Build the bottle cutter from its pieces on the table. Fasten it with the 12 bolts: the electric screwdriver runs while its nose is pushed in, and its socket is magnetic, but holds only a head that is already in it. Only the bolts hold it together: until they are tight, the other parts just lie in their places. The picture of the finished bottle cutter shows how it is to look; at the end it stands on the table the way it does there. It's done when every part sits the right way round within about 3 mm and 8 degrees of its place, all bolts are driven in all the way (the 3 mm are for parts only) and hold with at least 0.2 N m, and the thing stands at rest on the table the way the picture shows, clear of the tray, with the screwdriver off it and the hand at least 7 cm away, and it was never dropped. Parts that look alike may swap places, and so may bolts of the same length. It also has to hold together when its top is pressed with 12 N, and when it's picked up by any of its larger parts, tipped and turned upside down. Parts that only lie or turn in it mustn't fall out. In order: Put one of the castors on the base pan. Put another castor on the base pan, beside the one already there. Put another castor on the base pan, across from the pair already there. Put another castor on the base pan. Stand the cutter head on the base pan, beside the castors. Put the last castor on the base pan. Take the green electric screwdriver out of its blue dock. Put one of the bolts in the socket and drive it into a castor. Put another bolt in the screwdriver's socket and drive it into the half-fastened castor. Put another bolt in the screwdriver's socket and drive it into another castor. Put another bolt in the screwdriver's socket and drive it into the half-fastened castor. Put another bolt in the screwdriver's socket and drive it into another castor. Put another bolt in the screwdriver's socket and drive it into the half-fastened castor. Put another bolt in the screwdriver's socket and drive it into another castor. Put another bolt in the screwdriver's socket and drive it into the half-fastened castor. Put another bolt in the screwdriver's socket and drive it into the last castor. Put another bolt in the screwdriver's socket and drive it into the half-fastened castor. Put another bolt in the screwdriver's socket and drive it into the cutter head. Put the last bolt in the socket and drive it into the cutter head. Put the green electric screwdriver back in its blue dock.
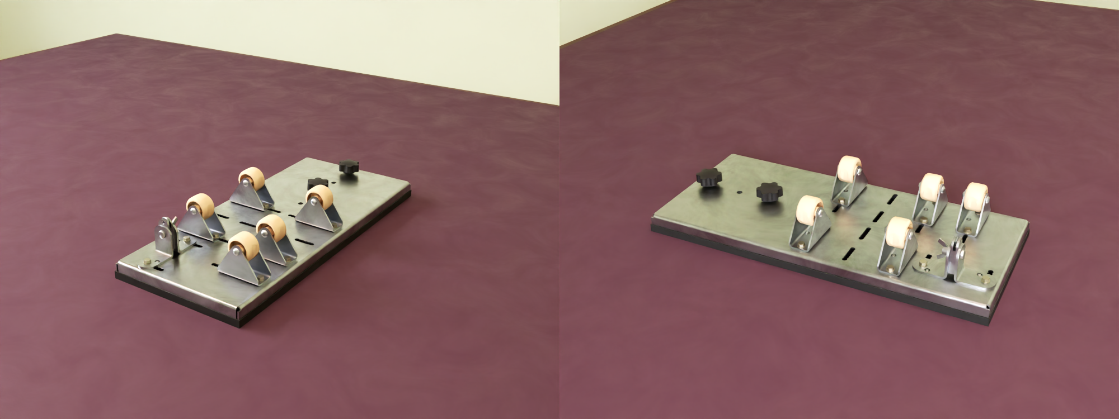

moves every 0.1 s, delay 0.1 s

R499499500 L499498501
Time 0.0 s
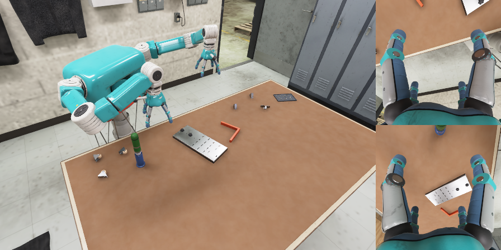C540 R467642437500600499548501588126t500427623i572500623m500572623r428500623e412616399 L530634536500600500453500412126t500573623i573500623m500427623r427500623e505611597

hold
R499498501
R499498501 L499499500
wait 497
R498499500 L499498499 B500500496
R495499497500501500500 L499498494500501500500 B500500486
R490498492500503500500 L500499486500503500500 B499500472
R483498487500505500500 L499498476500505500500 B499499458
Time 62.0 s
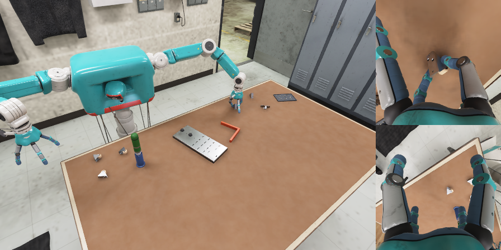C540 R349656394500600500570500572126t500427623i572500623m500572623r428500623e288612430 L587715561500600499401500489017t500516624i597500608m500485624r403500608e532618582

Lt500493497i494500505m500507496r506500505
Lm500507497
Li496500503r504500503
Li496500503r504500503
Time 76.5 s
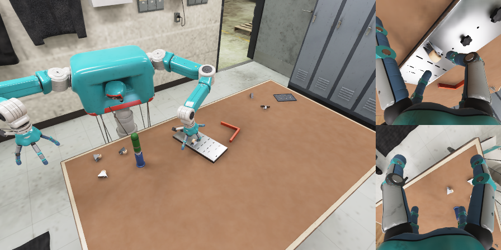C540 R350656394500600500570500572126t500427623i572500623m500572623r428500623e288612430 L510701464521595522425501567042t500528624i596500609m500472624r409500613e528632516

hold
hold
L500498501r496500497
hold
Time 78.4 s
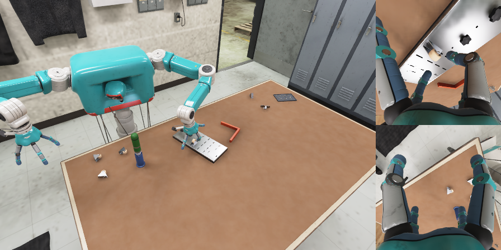C540 R350656394500600500570500572126t500427623i572500623m500572623r428500623e288612430 L510700464521595523425501567042t500528624i596500609m500472624r410500614e528632516

Lr497500497
Lr497500497
Lr497500497
Lr498500498
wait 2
Lr498500498
Lr498500498
Lr498500498
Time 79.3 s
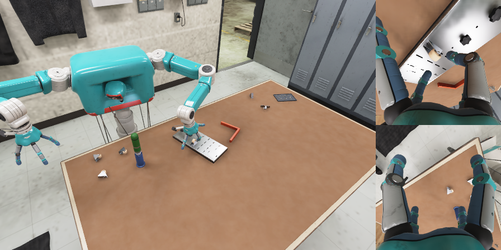C540 R350656394500600500570500572126t500427623i572500623m500572623r428500623e288612430 L510700464521595523425501567042t500528624i596500609m500472624r409500613e528632516

hold
hold
Lr496500497
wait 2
Lr497500497
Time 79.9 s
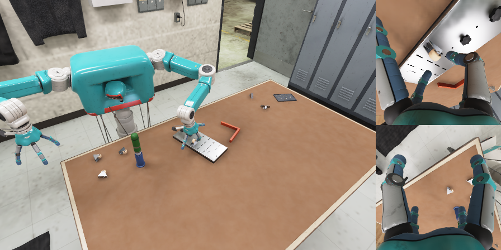C540 R350656394500600500570500572126t500427623i572500623m500572623r428500623e288612430 L510700464521595523425501567042t500528624i596500609m500472624r408500612e528632516

Lr497500497
Lr497500497
Lr498500498
hold
hold
Lr496500496
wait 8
L500491500
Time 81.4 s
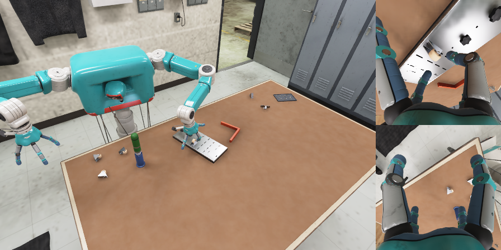C540 R350656394500600500570500572126t500427623i572500623m500572623r428500623e288612430 L510700464521595523425501567042t500528624i596500609m500472624r408500612e528632516

L500482500
L500473501
L500466501
L500462500
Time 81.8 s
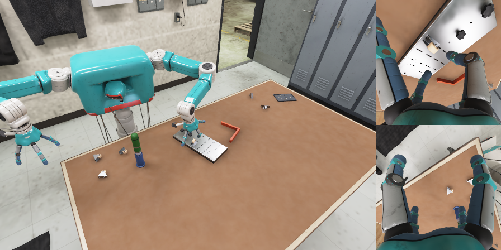C540 R350656394500600500570500572126t500427623i572500623m500572623r428500623e288612430 L510692464521595522425501567042t500528624i596500609m500472624r408500612e528628517

L500461500
L500461501
L500461501e499473502
L500461501e497469502
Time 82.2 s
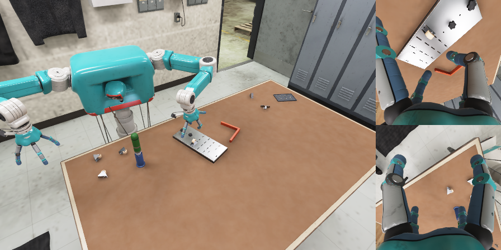C540 R350656394500600500570500572126t500427623i572500623m500572623r428500623e288612430 L510676464521595522426501567042t500528624i596500609m500472624r408500612e529621518

L500461501e496468502
L499468501
L500470499e496478501
L499481501
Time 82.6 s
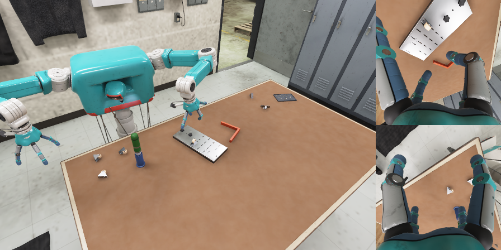C540 R350656394500600500570500572126t500427623i572500623m500572623r428500623e288612430 L510661463521595522425501567042t500528624i596500609m500472624r408500612e527608519

L499486501e496487501
Re500499501 L500491501
L500493501
L500495501
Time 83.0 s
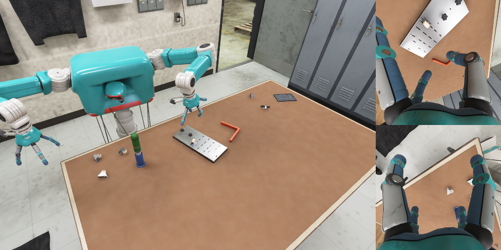C540 R349656393500600500570500572126t500427623i572500623m500572623r428500623e288612430 L510656464521595523425501567042t500528624i596500609m500472624r408500612e526603519

hold
hold
hold
hold
L499498501
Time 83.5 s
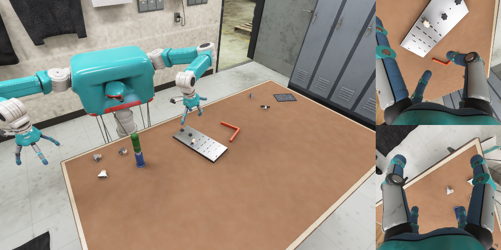C540 R350656394500600500570500572126t500427623i572500623m500572623r428500623e288611430 L510656464521595523425501567042t500528624i596500609m500472624r408500612e526602519

R498498501 L499498500 B500500497
R495498502500501500500 L497498497500501500500 B499500490
R489498504500502500500 L494498492500502500500 B498500480
R483498507499504500500 L490498488500503500500 B498500471
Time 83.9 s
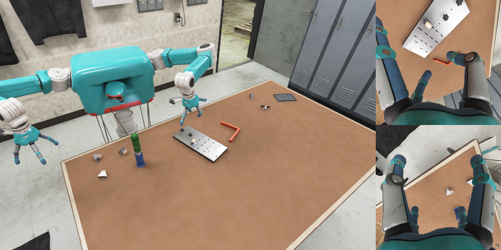C540 R346656395499600500572500570126t500427623i572500623m500572623r428500623e286611432 L509656461521595522427500569042t500528624i596500609m500472624r408500612e526602518

R481499508499504500500 L488498486500504500500 B497499464
R481499507500504500500 L488499486500504500500 B496498456
R481498507500503500500 L488499487500504500500 B496496449
R482498507500503500500 L487498488499503500500 B496495443
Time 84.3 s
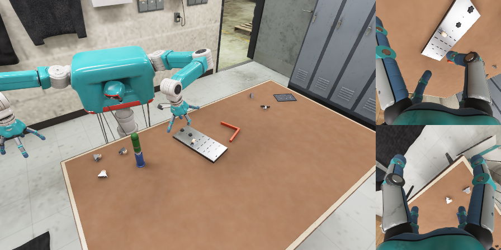C540 R324656407499600499582501557126t500427623i572500623m500572623r428500623e272609451 L495656444525595519439500580042t500528624i596500609m500472624r408500612e520603500

R483499507501503500500 L486498488499503500500 B495493436
R483499508500503500500 L485498490500503500500 B494491429
R483499510500503500500 L485499491500503500500 B494489423
R484498511500503500500 L484499492500503500500 B494487417
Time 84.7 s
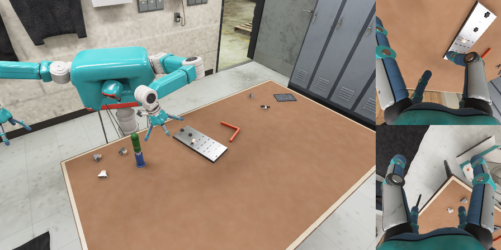C540 R297656427499600500593501537126t500427623i572500623m500572623r428500623e258606482 L473656426528595512458500591042t500528624i596500609m500472624r408500612e508603477

R485498510500503500500 L484499493500503500500 B494485411
R486499510500503500500 L484498495500503500500 B495483406
R488499511500502500500 L485498496499503500500 B496480403
R490498508500502500500 L487498498 B497478405
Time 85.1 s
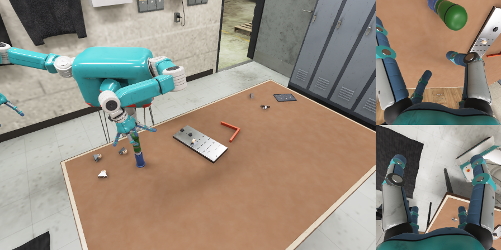C540 R271656461499600500599501511126t500427623i572500623m500572623r428500623e251603524 L440656412530595504485500599042t500528624i596500609m500472624r408500612e488604453

R494498503 L493499501 B497475411
R497498497500499500500 L500499502500499500500 B497473416
R499498494500498500500 L503499503500498500500 B496470419
R498499493500498500500 L503498503 B496467424
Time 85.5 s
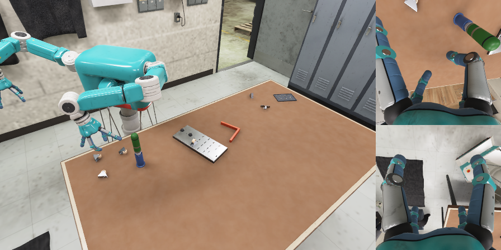C540 R256656496500600500599500485126t500427623i572500623m500572623r428500623e256602565 L407656406530595496510501599042t500528624i596500609m500472624r408500612e462604433

R498499493500498500500 L504498503500498500500 B496465426
R497499495500498500500 L503499503 B496463430
R497499492500498500500 L506499503500498500500 B496460441
R498498487500497501500 L510499502500497500500 B495458449
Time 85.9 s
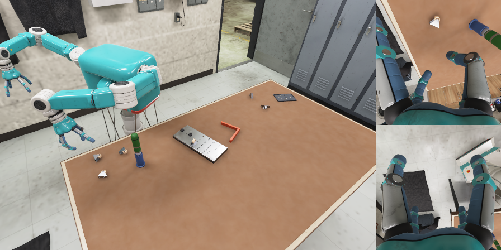C540 R250656524500600500594500467126t500427623i572500623m500572623r428500623e265604592 L382656408529595490529501596042t500528624i596500609m500472624r408500612e441604420

R498498485500496501500 L512498501500496500500 B495456456
R499498487500497500500 L512498500500497500500 B496455457
R498498492500498500500 L507498502500498500500 B496453463
R497499488500497500500 L509499500500497500500 B497451483
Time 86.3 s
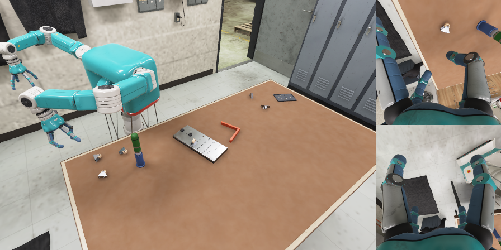C540 R249656541500600500590501457126t500427623i572500623m500572623r428500623e272606606 L368656411528595487539501592042t500528624i596500609m500472624r408500612e427603413

R499498475500495500500 L521499495500495500500e518496496 B496450491
R500497477500495500500 L522498498500495500500 B496450494
R500498486500497500500 L514497501500496500500
R499499494 L507499501
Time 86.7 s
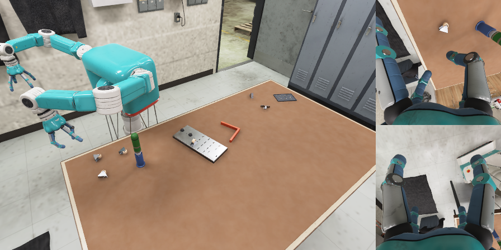C540 R248656535500600501592500461126t500427623i572500623m500572623r428500623e271610603 L372656410528595488535501594042t500528624i596500609m500472624r408500612e429602411

R501499495500499500500 L505499499
R501499496 L504499500500499500500
R500499498500499500500
L501498501
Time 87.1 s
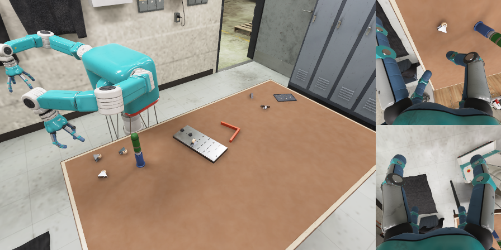C540 R248656532500600501593500462126t500427623i572500623m500572623r428500623e270611601 L374656410529595489533501594042t500528624i596500609m500472624r408500612e431602410

L502498500
hold
R501498500
hold
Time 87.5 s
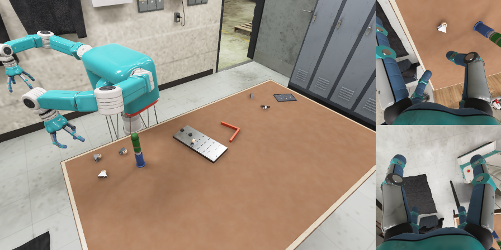C540 R248656533500600501593500462126t500427623i572500623m500572623r428500623e270611601 L374656410529595489533501594042t500528624i596500609m500472624r408500612e431602410

R500499501 B500500500
hold
hold
R501498506500501500500 L497498502500501500500
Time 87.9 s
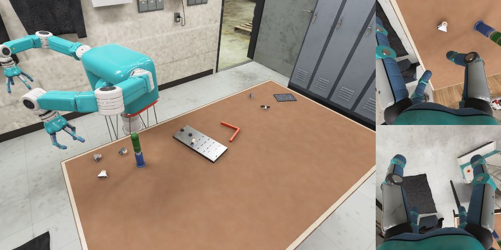C540 R247656531500600501593500463126t500427623i572500623m500572623r428500623e269611599 L373657409529595489533500594042t500528624i596500609m500472624r408500612e431602409

R502497507 L500498504499499501500
R501498500500500500500 L505505501498492502500
R500500496500499500500 L508512498497485503500
R500499498 L510517498496479505500
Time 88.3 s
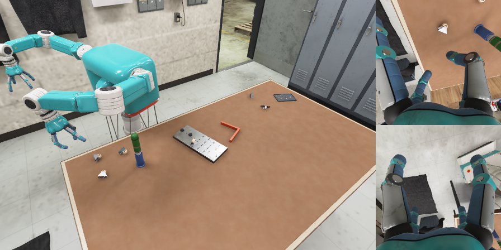C540 R248656533500600501592500462126t500427623i572500623m500572623r428500623e270611601 L374658410528595489526503597042t500528624i596500609m500472624r408500612e431603409

L513521499494473507500
L515525499494469508500
R501498499 L514526499494468508500
R500499499 L514526498495467508500
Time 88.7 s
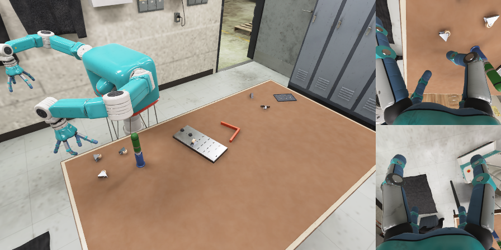C540 R248656533500600501593500462126t500427623i572500623m500572623r428500623e270611601 L379668409522597492485512598042t500528624i596500609m500472624r408500612e438606407

L514527498496466508500
L514527499496466507500e519509498
L514526499497467507500
L513526498497466507500
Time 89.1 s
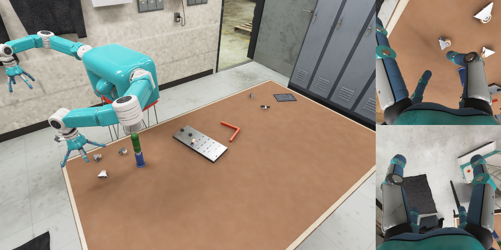C540 R248656533500600501593500462126t500427623i572500623m500572623r428500623e270611601 L385681409515599495438513577042t500528624i596500609m500472624r408500612e447611406

L514527498498466507500
L514527498499466506500
L513526498499466506500
L513526498500467506500
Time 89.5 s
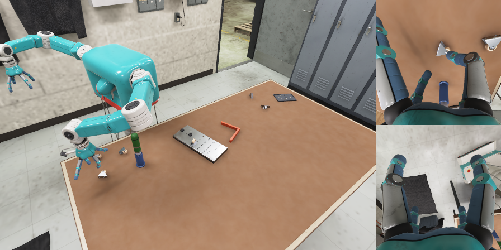C540 R248656533500600501593500462126t500427623i572500623m500572623r428500623e270611601 L390693407507600498407507537042t500528624i596500609m500472624r408500612e455616405

L513524499501470505500e514508501
L510519499501477504500
L507514500500484503500
L504511501500491501500
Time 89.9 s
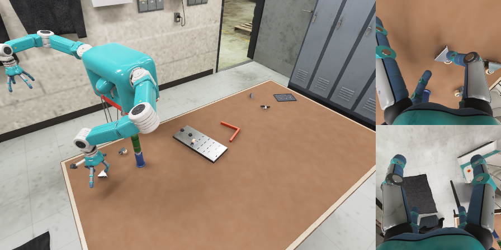C540 R248656533500600500593500462126t500427623i572500623m500572623r428500623e270610601 L395703407501600500400501498042t500528624i596500609m500472624r408500612e461620406

L501507500
L501504500
L501502501
hold
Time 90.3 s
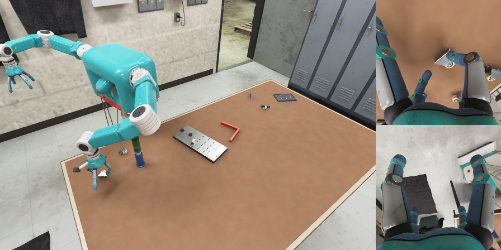C540 R248656533500600501593500462126t500427623i572500623m500572623r428500623e270610601 L395707407500600500400500492042t500528624i596500609m500472624r408500612e461622406

hold
hold
hold
hold
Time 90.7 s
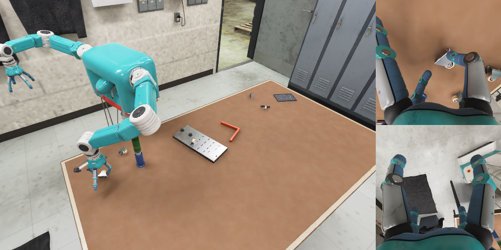C540 R248656533500600501593500462126t500427623i572500623m500572623r428500623e270610601 L395707407500600500400500492042t500528624i596500609m500472624r408500612e461623406

L500498500
hold
hold
Lt500499500m500501500
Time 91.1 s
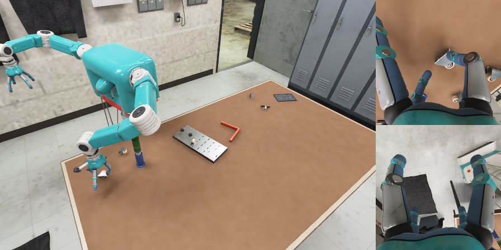C540 R248656533500600501593500462126t500427623i572500623m500572623r428500623e270610601 L395707407500600500400500493042t500528624i596500609m500472624r408500612e461623406

L499500505
L498503512
L497505517
L497507518
